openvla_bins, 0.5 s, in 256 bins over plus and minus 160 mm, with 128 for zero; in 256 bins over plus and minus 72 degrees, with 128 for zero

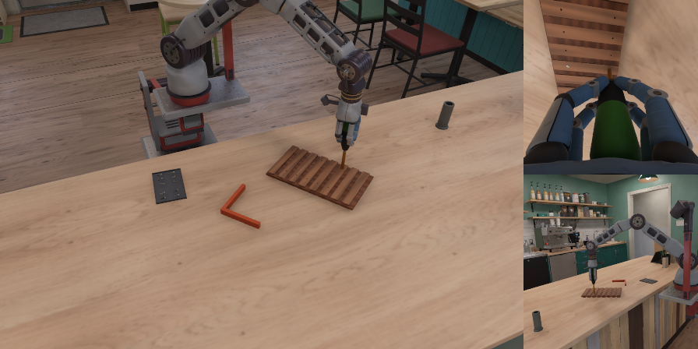R 268 -113 1319, 5 73 68, 42 -64 65, 6, tips 20 -10 145, 18 13 146, -18 12 145, -18 -11 145. Base. Camera 928, 0 -75 -66

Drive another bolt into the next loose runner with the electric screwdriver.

108 130 122 135 141 113 0 128 128 128 128 128 128 128 128 128 128 128 128 128 128 128
